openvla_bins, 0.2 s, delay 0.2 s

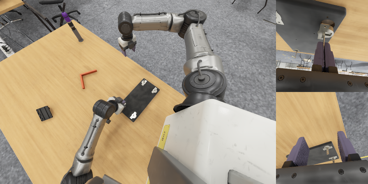R -62 -273 616, 0 36 93, 80 -56 22, 60. L -101 72 592, 33 -4 94, -77 -59 24, 0. Base. Head -67 68. Camera 1410, 0 -37 -93

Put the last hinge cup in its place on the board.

128 128 128 128 128 128 163 125 130 131 142 139 126 1 128 128 128 128 128
